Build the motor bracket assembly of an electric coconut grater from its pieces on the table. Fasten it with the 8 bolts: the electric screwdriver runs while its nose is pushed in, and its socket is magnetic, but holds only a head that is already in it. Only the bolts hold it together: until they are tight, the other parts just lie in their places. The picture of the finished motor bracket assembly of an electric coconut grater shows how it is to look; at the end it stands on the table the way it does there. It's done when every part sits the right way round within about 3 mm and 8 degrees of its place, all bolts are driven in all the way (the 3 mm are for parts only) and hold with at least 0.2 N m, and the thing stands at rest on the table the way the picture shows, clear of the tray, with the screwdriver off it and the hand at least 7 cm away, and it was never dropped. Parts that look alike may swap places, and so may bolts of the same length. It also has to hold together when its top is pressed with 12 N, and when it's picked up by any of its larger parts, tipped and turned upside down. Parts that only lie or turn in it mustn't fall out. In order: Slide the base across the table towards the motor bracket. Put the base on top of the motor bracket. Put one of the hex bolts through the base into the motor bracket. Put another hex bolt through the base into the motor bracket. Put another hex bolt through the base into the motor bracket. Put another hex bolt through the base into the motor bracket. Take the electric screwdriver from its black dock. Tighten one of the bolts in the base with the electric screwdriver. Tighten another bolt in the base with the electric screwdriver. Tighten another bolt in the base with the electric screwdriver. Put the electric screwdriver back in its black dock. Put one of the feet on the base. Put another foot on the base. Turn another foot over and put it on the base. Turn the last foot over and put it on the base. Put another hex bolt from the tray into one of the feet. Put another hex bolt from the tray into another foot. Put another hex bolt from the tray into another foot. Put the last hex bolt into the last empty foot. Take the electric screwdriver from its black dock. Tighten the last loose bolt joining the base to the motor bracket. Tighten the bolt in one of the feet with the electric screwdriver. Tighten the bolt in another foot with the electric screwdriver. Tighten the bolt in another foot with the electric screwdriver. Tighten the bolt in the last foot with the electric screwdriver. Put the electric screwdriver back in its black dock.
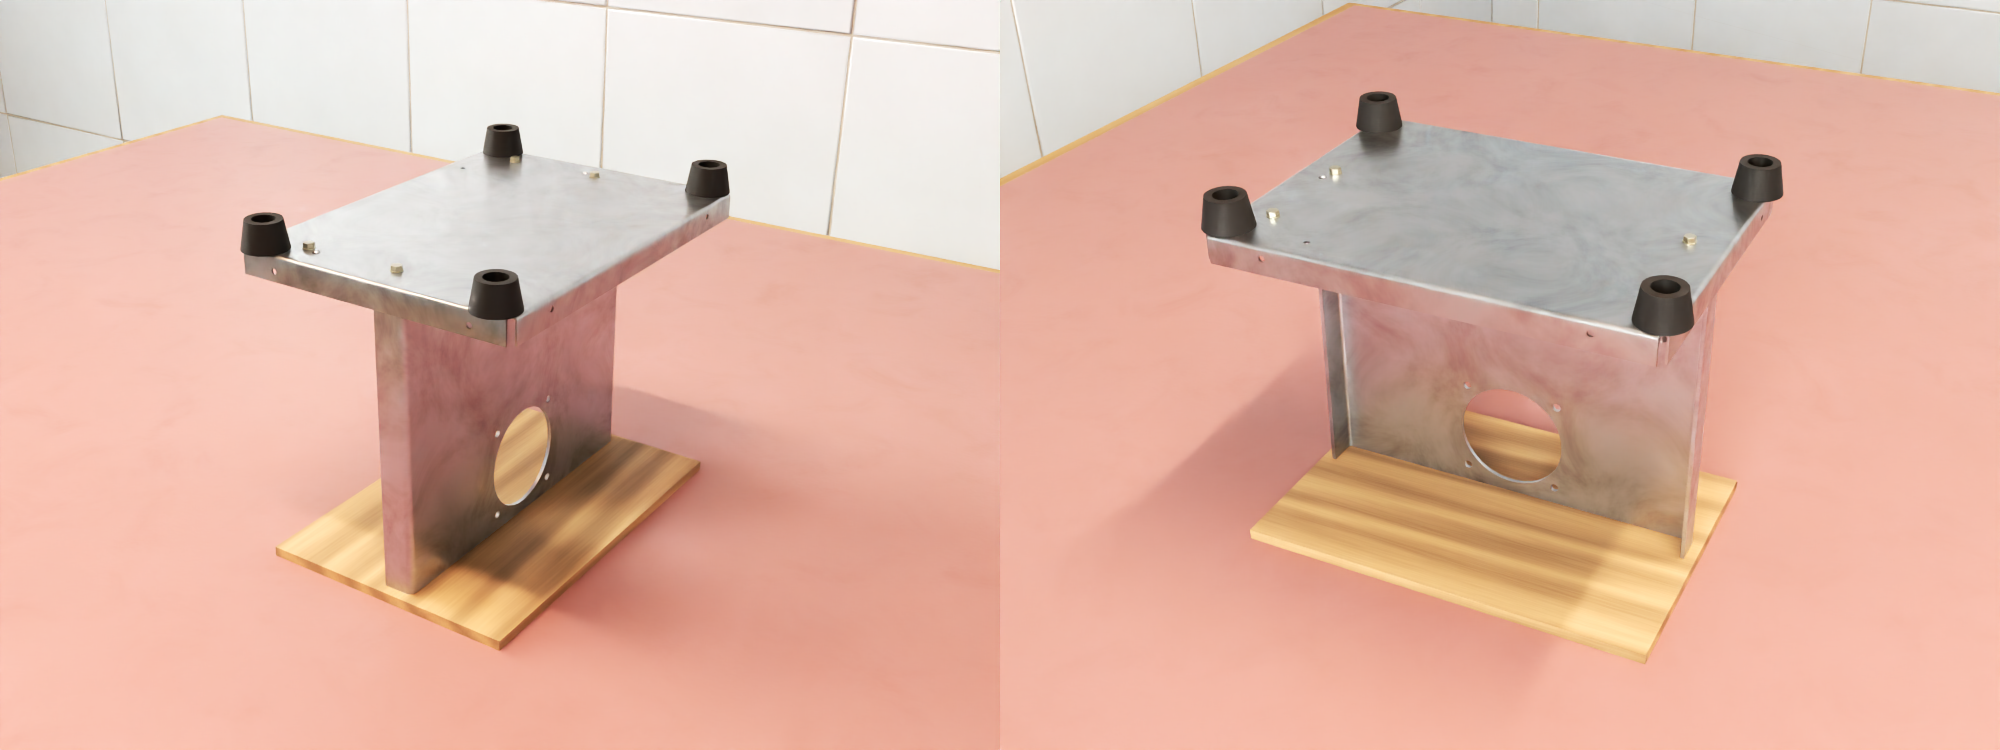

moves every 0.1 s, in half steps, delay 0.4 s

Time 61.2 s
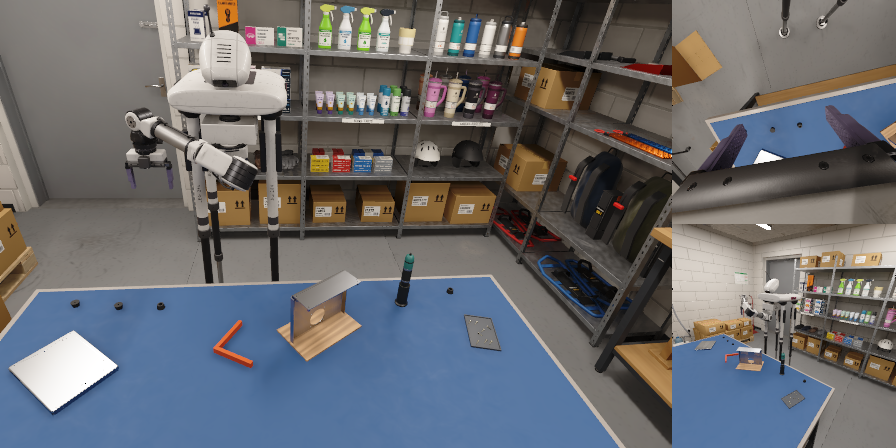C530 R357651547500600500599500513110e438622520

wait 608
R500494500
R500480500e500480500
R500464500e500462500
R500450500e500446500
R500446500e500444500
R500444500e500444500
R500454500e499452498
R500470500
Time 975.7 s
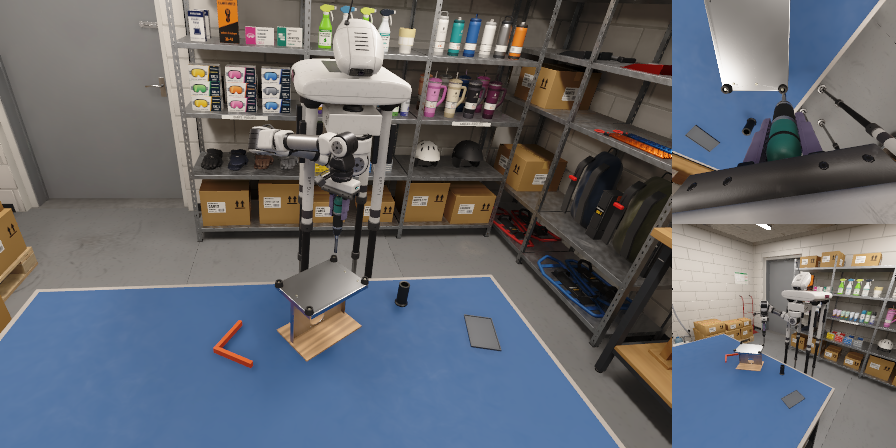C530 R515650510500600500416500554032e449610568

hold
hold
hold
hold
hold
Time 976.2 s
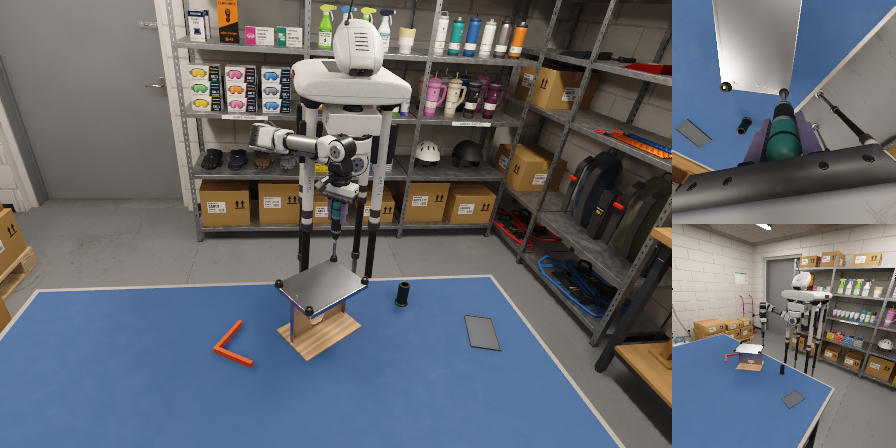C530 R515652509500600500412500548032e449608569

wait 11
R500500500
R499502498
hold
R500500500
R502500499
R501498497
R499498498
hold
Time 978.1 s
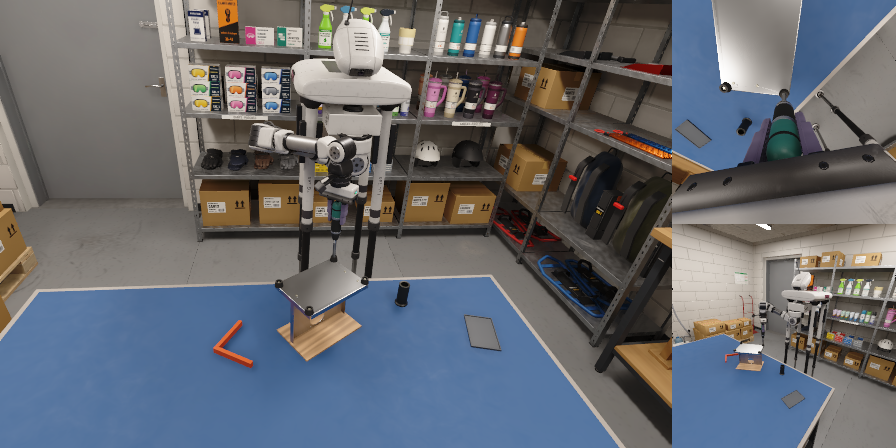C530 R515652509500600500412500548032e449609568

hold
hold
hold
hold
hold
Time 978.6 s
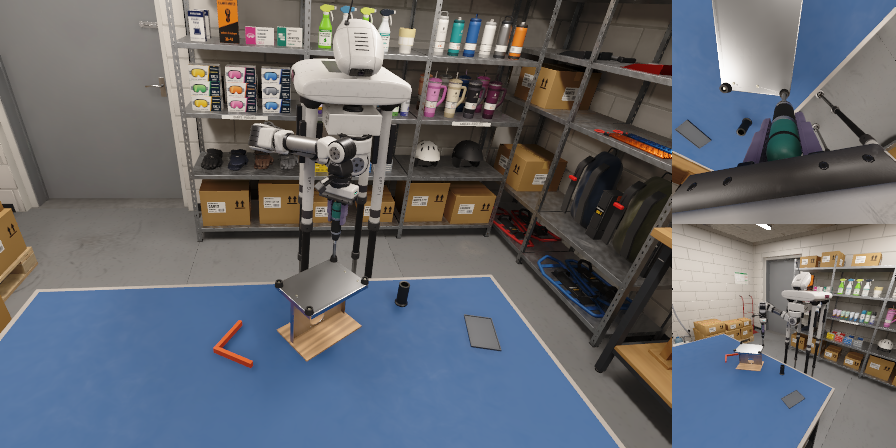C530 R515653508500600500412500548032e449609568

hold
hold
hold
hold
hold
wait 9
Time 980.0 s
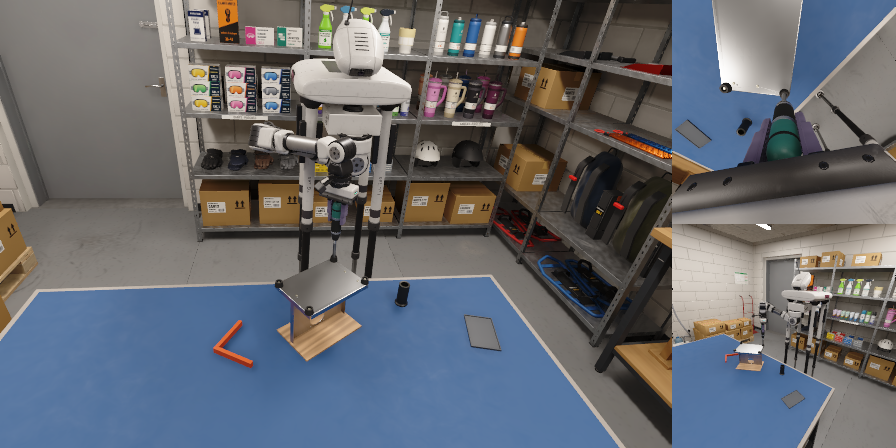C530 R515653508500600500412500548032e449609568

hold
R500500500
hold
R500500500
hold
R500502500
R501502502
R502500504
R503500505
R501500506
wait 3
R499502498
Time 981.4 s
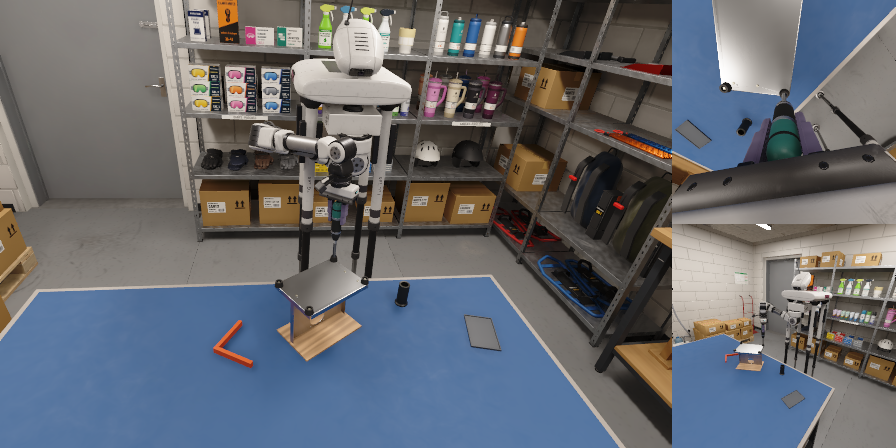C530 R515653509500600499412500548032e449609569

hold
R500500500
hold
hold
R500500500
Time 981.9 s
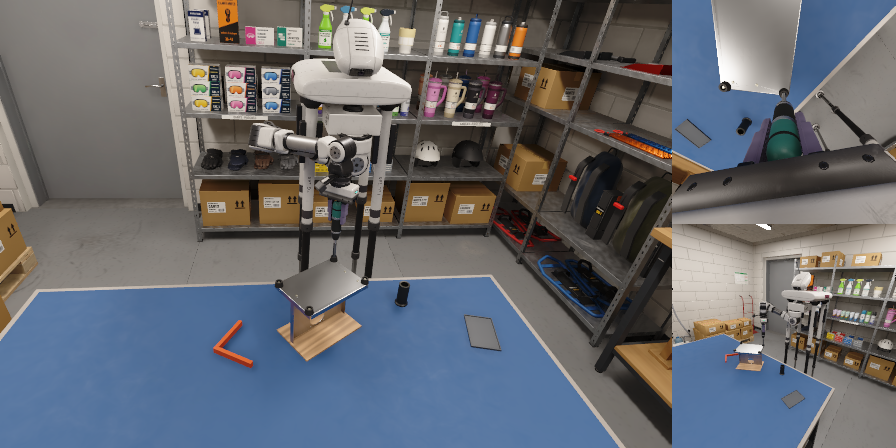C530 R515653509500600500412501548032e449609569

hold
Re510454517
hold
hold
hold
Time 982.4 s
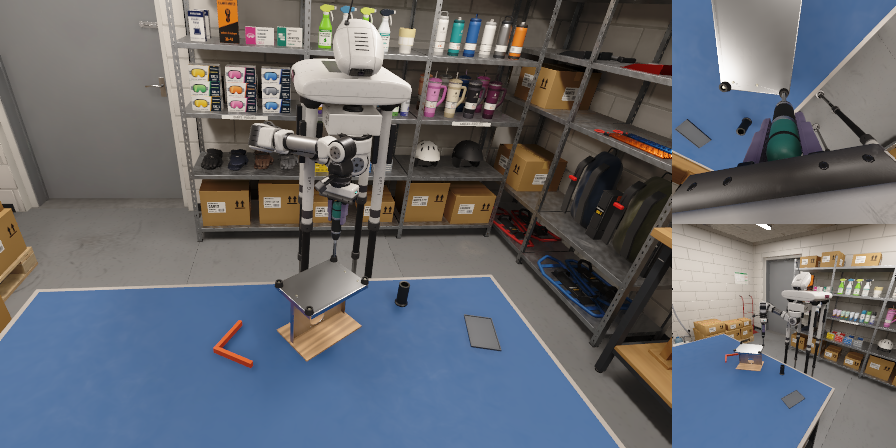C530 R515653509500600500412500548032e449609569

hold
R499496503
hold
hold
hold
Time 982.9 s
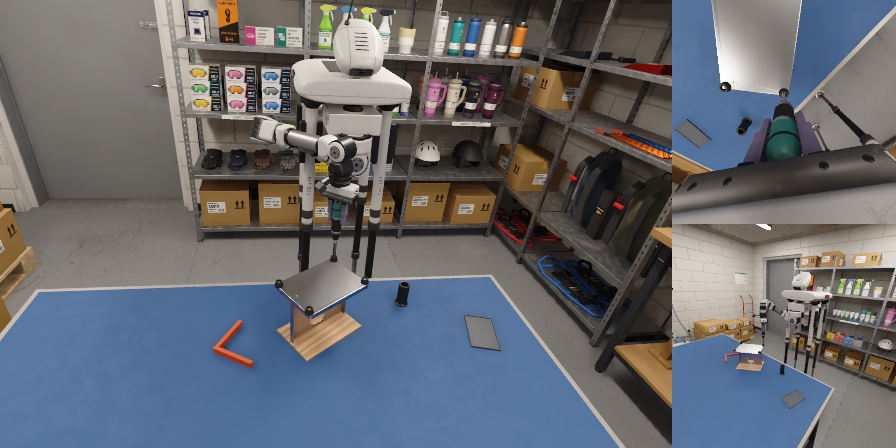C530 R515653509500600500412500548032e450603571

hold
hold
hold
hold
R501498497
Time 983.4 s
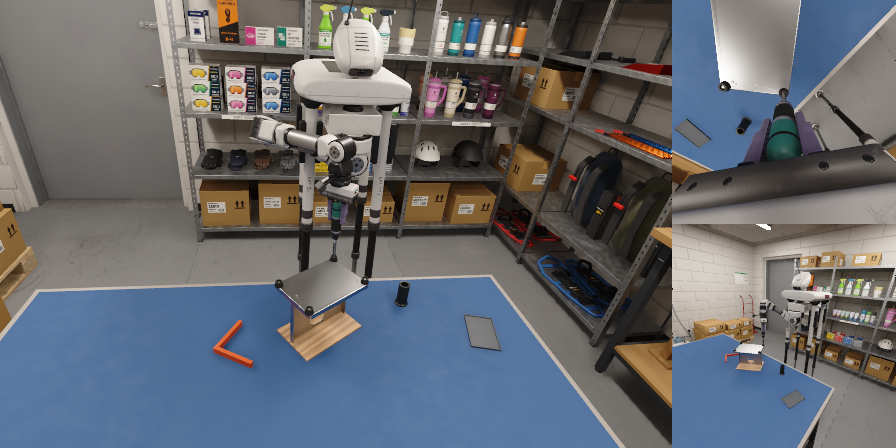C530 R515652509500600500412500548032e450603571

hold
R502500499
hold
R500502500
hold
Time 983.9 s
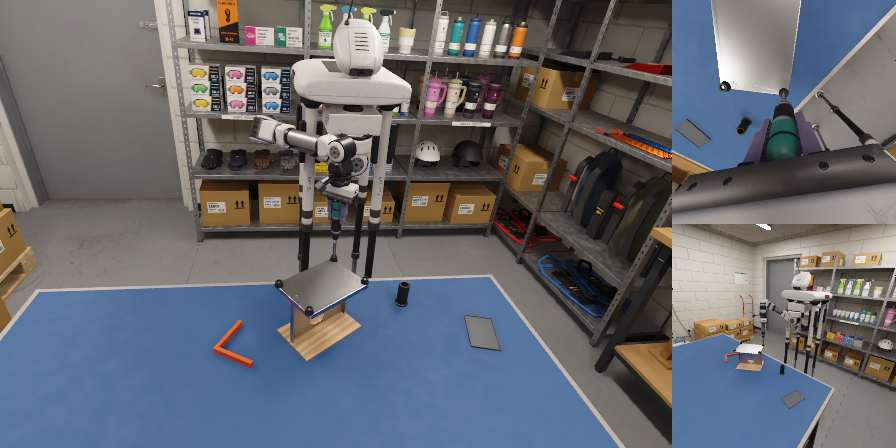C530 R515652509500600500412500548032e450603571

R500502500
hold
hold
hold
R500500500
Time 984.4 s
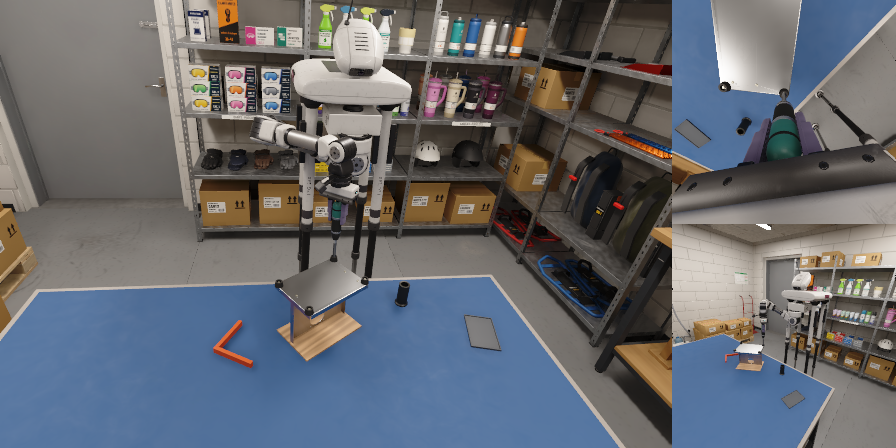C530 R515653509500600500412500548032e450603571

hold
hold
hold
Re506476508
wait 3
R499498498
R499492498e498508496
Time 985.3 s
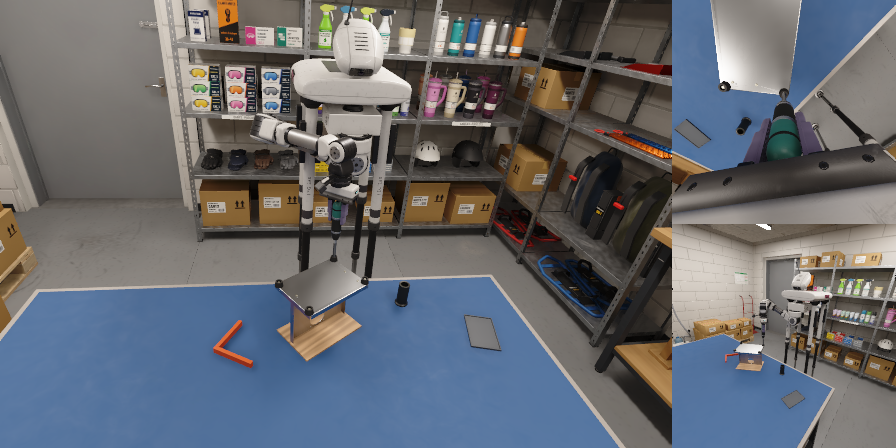C530 R515653509500600500412500548032e451600572

R500482500e497516493
R503472505e496520491
R504470509
R508480512
R508492512
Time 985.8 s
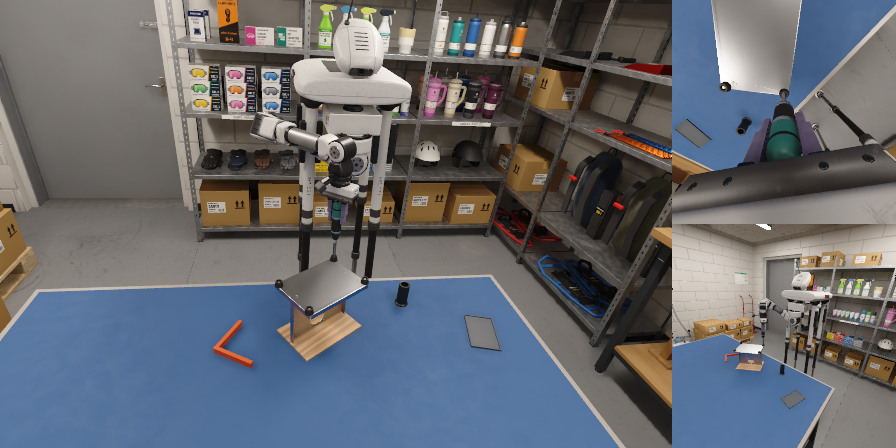C530 R515651509500600500412500548032e450601571

R506498508
hold
hold
hold
hold
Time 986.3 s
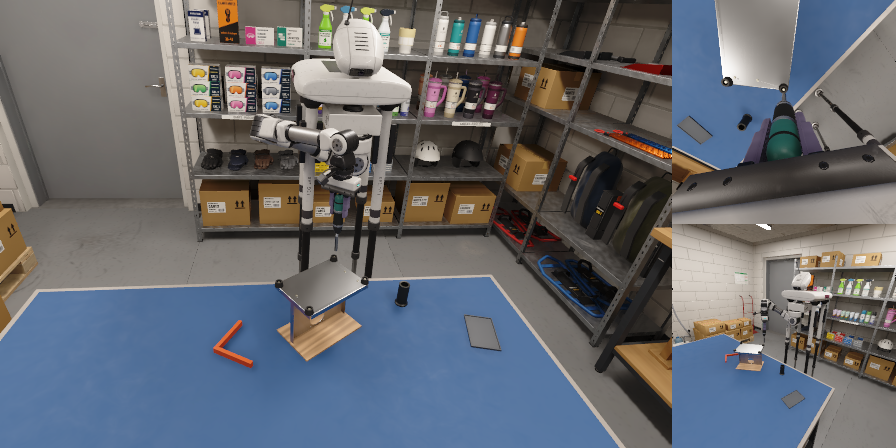C530 R516648511500600500412500548032e450602571

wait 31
R500500500500504500500
R499502498500508500500
R495506494500516500500
R493508490500522500500
R493510490500524500500
R495510494500522500500
R496508495500514500500
R496508497500508500500
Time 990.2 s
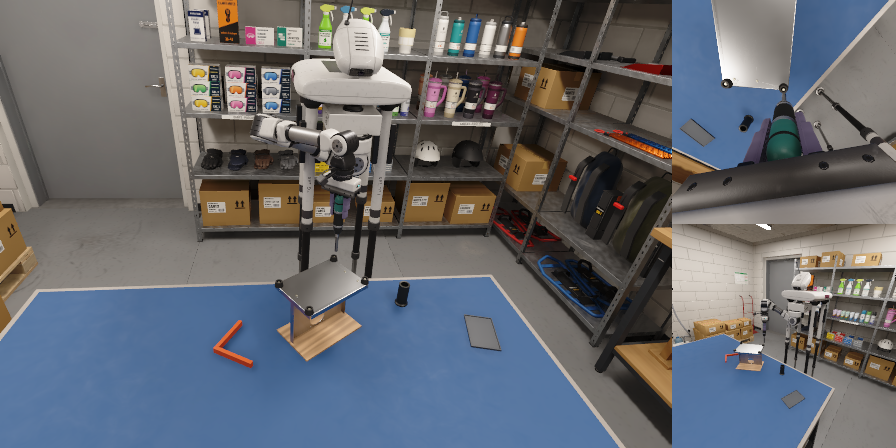C530 R516649510500600500416500555032e450601572

hold
hold
hold
hold
hold
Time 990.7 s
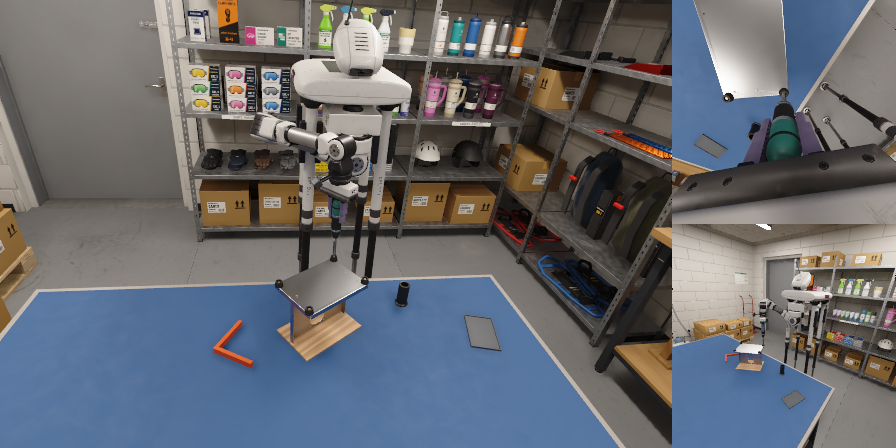C530 R515652509500600500424500565032e451601572

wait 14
R501502502
R499504503
hold
R499500503
hold
hold
hold
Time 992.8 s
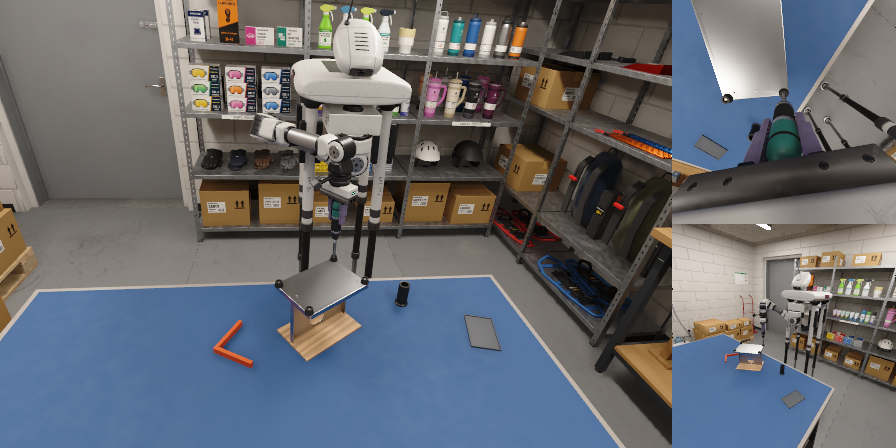C530 R514652509500600500424500565032e450601572

hold
hold
hold
hold
hold
hold
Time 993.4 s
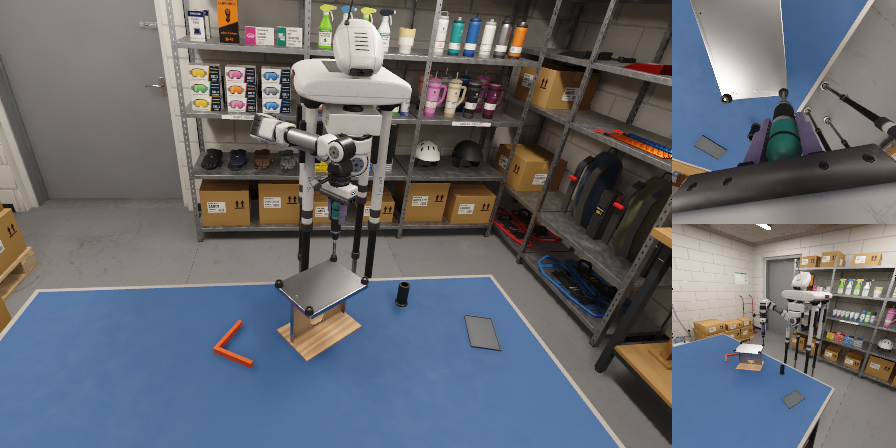C530 R514653510500600500424500565032e450601572

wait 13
R502500499
hold
R502500499
R500500500
R500500500
R500500500
R500500500
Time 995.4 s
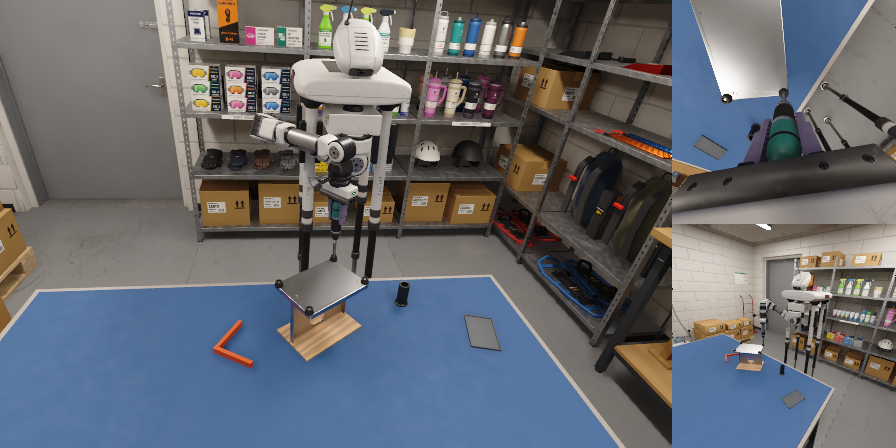C530 R515653509500600500424500565032e450601572

R499500498
hold
R498502496
hold
R499500498
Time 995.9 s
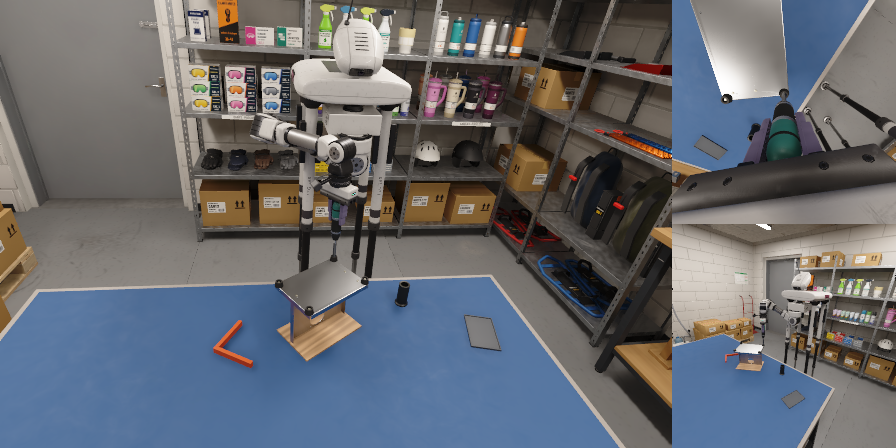C530 R515653509500600500424500565032e450601572

hold
R500500500
hold
hold
hold
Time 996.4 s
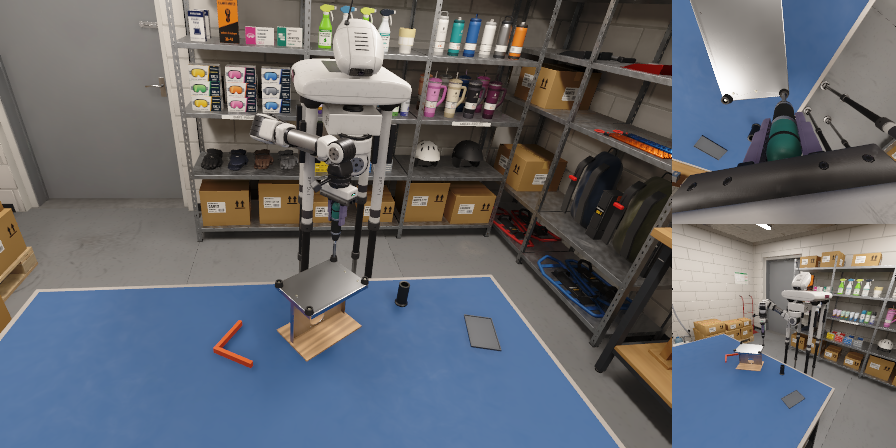C530 R515653509500600500424500565032e450602572

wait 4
Re508472512
hold
hold
hold
R500504500
R500506500
R500508500
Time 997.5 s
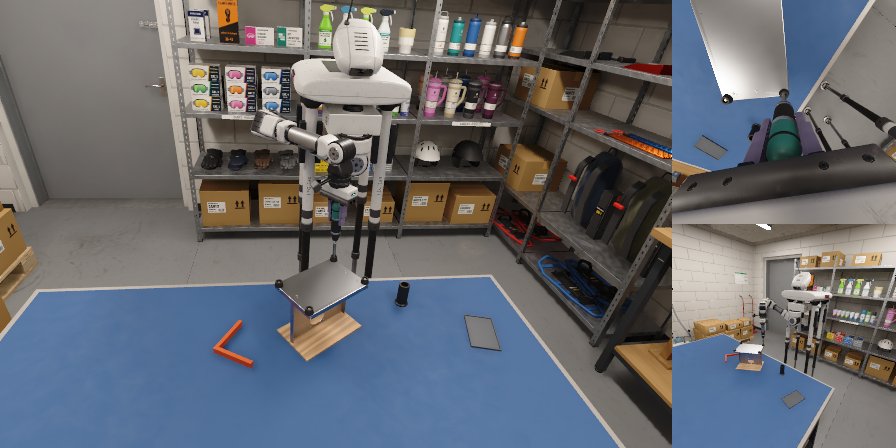C530 R515653509501600500424500565032e451598573

R500508500
hold
R500508500
hold
R500508500
R500508500
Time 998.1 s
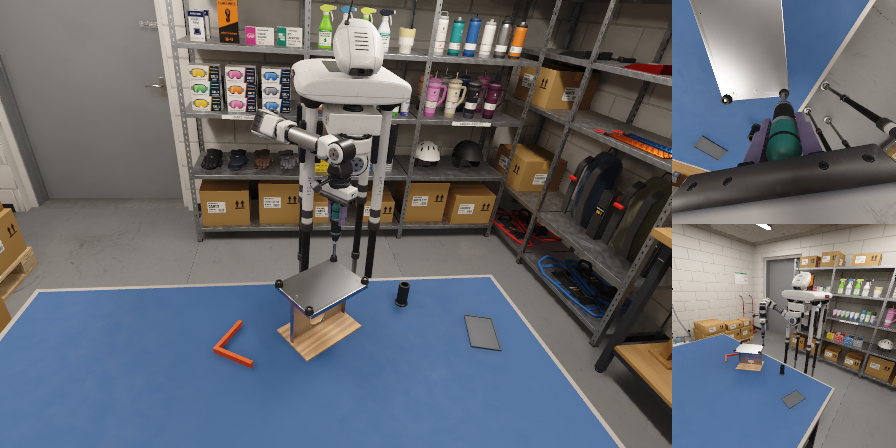C530 R515654509500600500424500565032e451598573

hold
R500508500
R500510500
hold
hold
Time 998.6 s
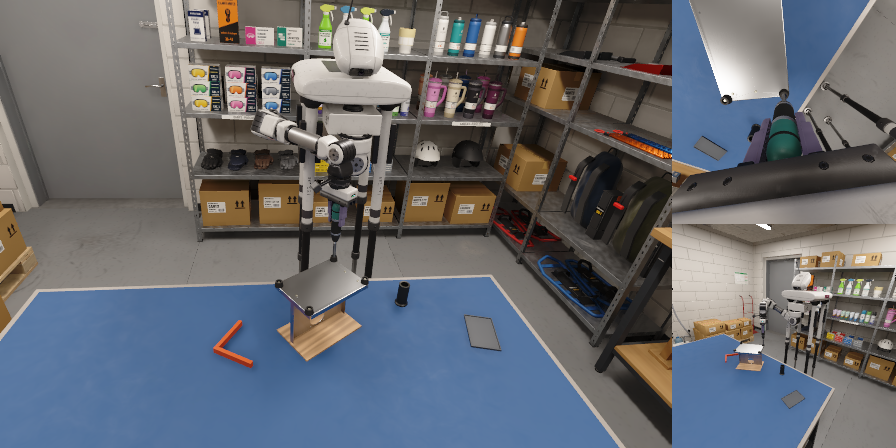C530 R515654509500600500424500565032e451598573

hold
hold
hold
hold
hold
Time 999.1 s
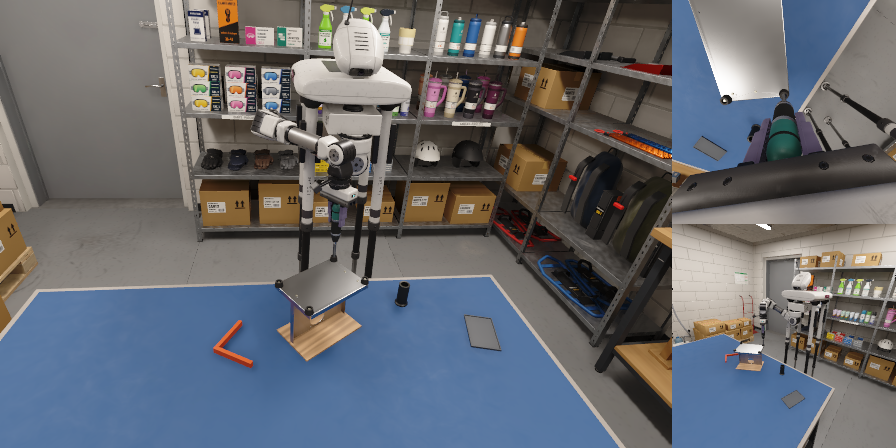C530 R515655509500600500424500565032e451598573

hold
hold
hold
hold
R500508500
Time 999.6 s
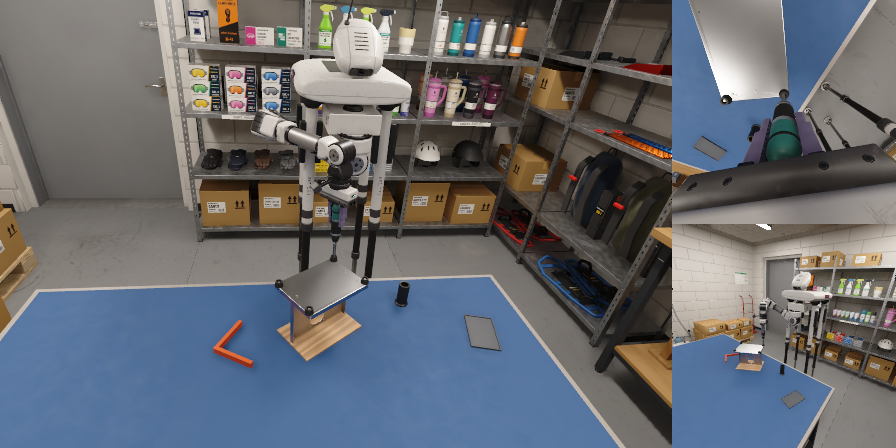C530 R515655509500600500424500565032e451598573

hold
R499510498
hold
hold
R500508500
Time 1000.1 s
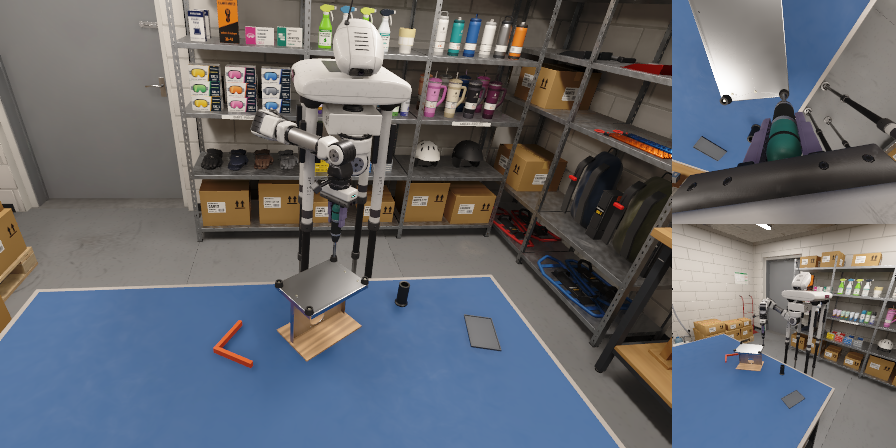C530 R515655509500600500424500565032e451599573

R500510500
hold
hold
hold
hold
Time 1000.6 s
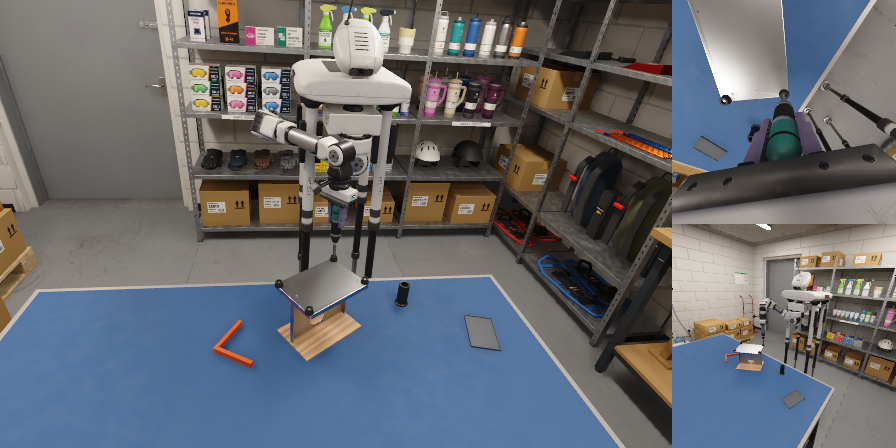C530 R515655509500600500424500565032e451599573

R500510500
hold
hold
R499510498
hold
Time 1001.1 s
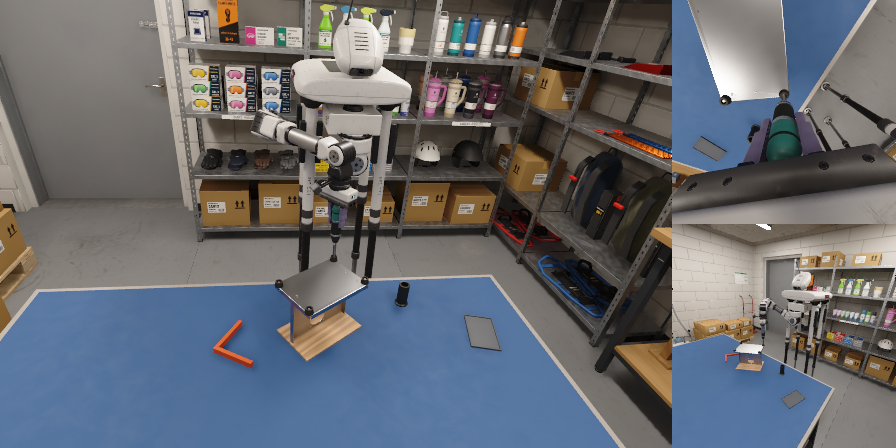C530 R515655509500600500424500565032e451599573

hold
hold
hold
hold
hold
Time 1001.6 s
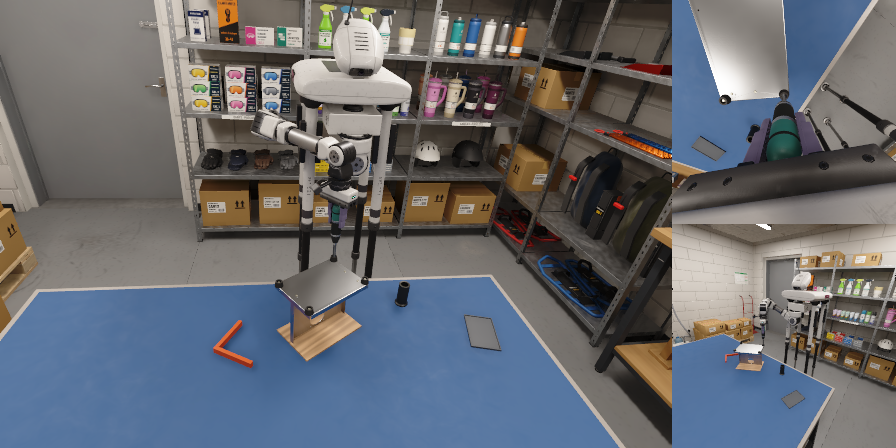C530 R515655509500600500424500565032e451599573

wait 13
R500500500
R498484501e495516494
R498470501e495518494
R501458502
R506462508
R511478515
R510494513
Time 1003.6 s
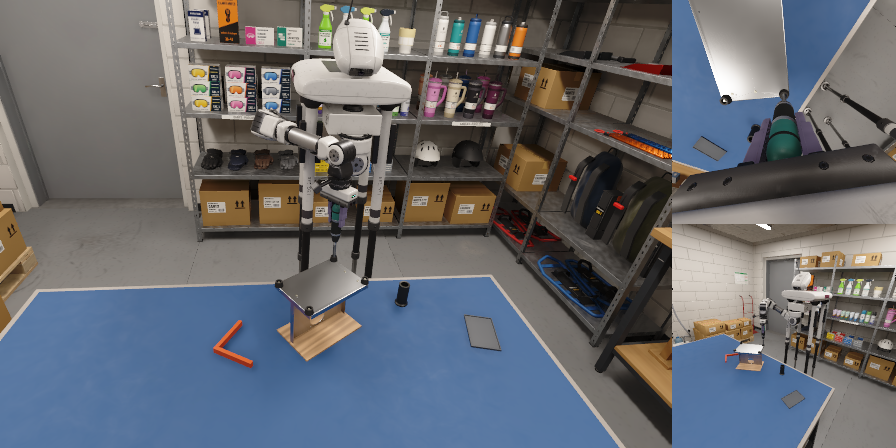C530 R515654509500600500424500565032e450601572

R505498506
hold
hold
hold
hold
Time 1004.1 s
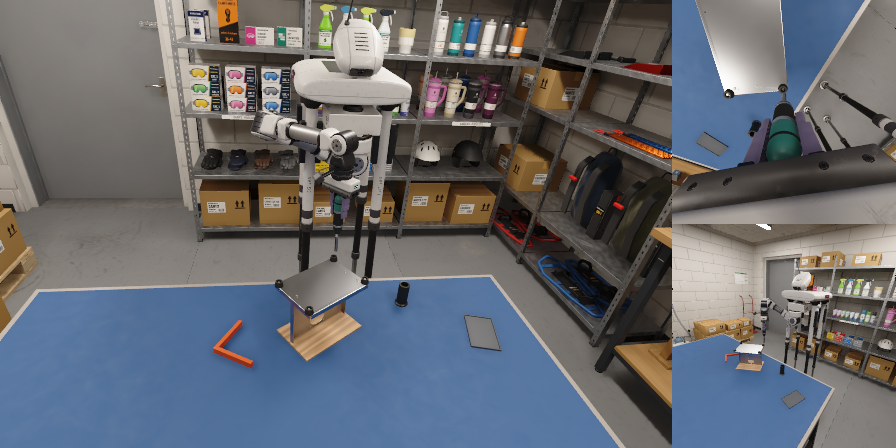C530 R516648511500600500424500565032e451599573

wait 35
R502496499500496500500
R505492496500490500500
R512490488500482500500
R521490475500474500500
R534492455500462500500
R546494439500452500500
R559496428498446501500
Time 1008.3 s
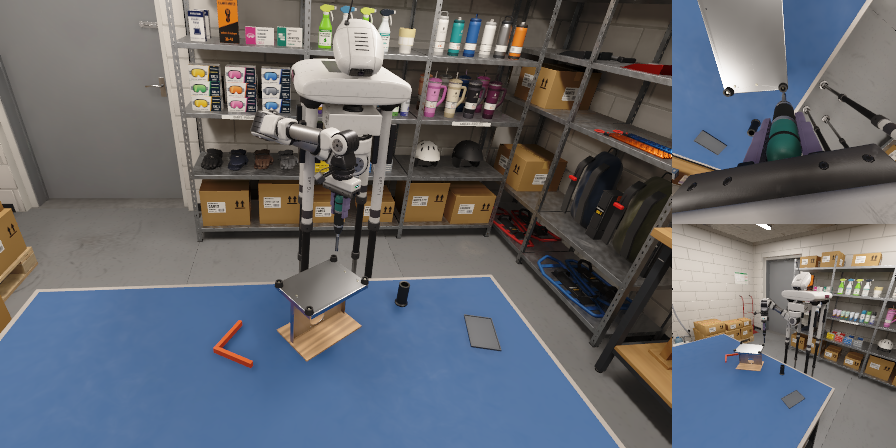C530 R517647511500600500422500562032e452599571

R566498428498442501500
R564500433498444501500
R553502442499448498500
R538504454499458498500
R527506468499468498500
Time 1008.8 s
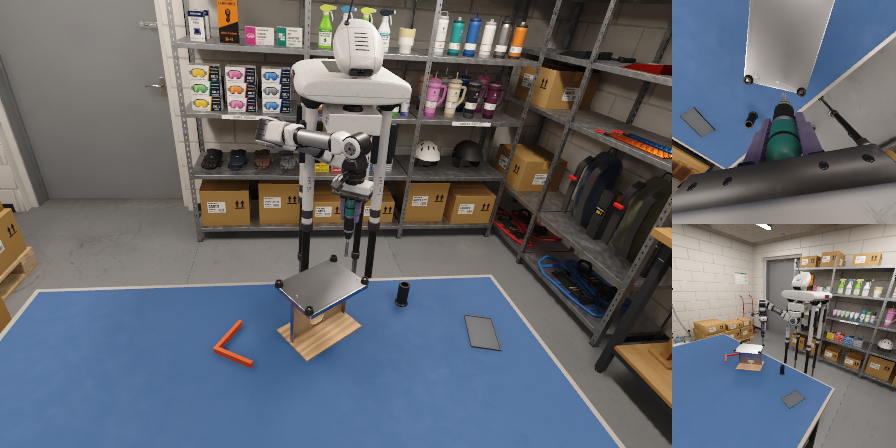C530 R527646497500600500404500529032e461601552

R516506482498478501500
R508504494498486501500
hold
R500498500
hold
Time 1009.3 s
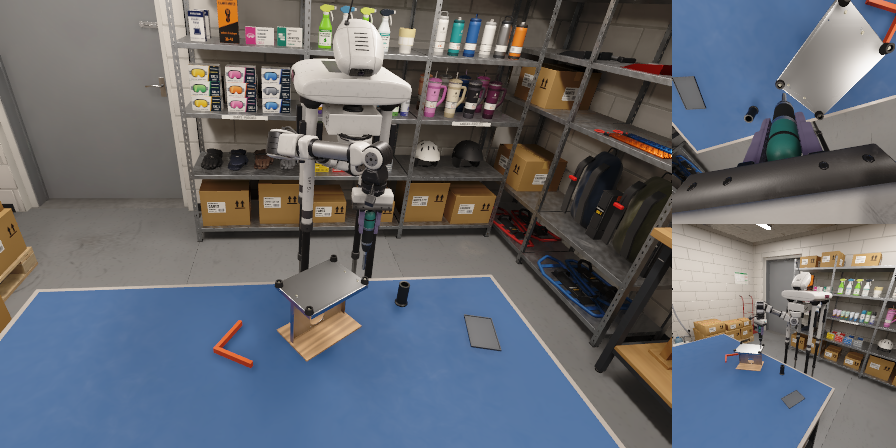C530 R538648485500600500400500491032e469605540

hold
hold
hold
hold
hold
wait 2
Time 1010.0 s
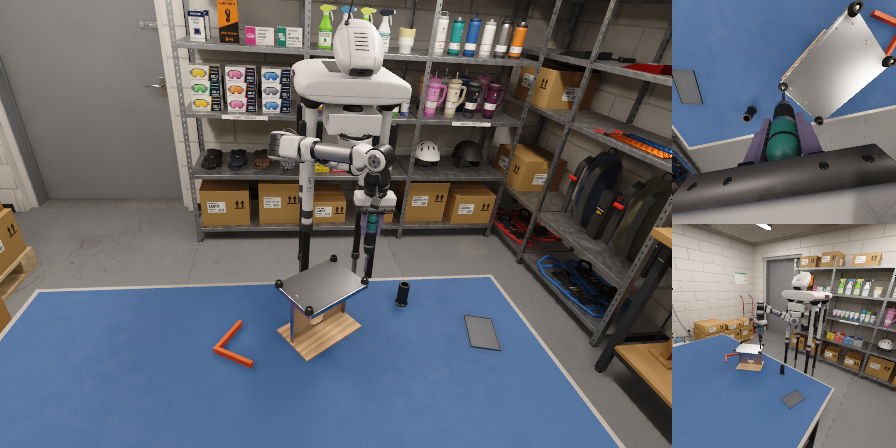C530 R539648485500600500401500487032e469605540

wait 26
R500500500500496500500
R501502497500490500500
R501504493500480500500
R501504488500474500500
R502506486500470500500
R501508488500472500500
R500510491500478500500
R498512496500488500500
R499508498
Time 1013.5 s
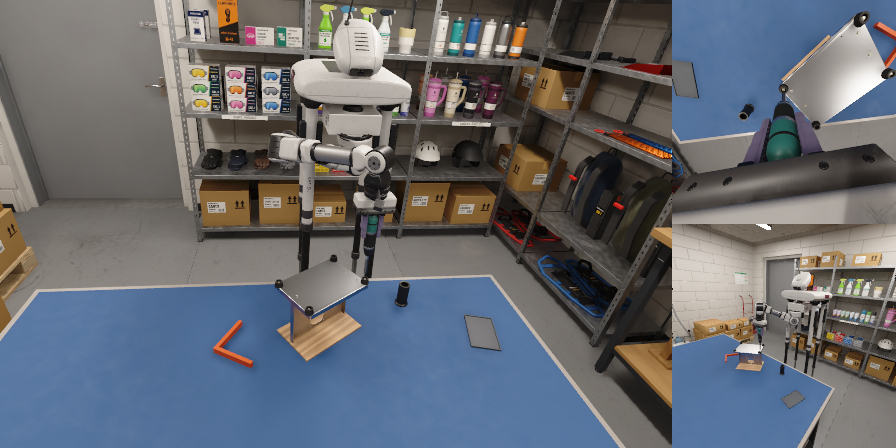C530 R539649483500600500404500473032e470607538

hold
hold
hold
hold
hold
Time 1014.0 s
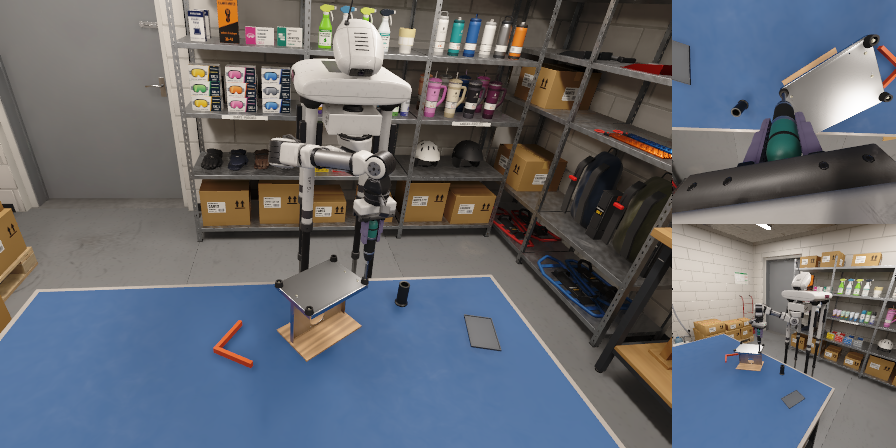C530 R539652481500600500408500461032e470609537

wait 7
R500498500500498500500
hold
hold
hold
hold
hold
hold
R501500502
hold
R498502501
hold
hold
